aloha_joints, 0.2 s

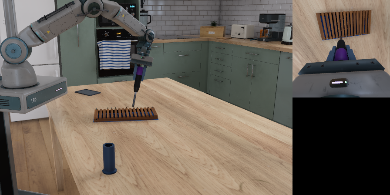R joints -26 55 28 73 -29 75 -54, 504 361 176, -12 -27 -96, -91 -36 21, 31. Torso joints 564. Base. Camera 991 -1156 513, -27 93 -27, 96 28 0
[-0.461, 0.960, 0.483, 1.273, -0.510, 1.314, -0.937, 0.29, 0.564, 0.000, 0.000, 0.000]

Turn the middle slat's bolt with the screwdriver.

[-0.557, 0.866, 0.426, 1.445, -0.603, 1.209, -0.774, 0.20, 0.564, 0.000, 0.000, 0.000]
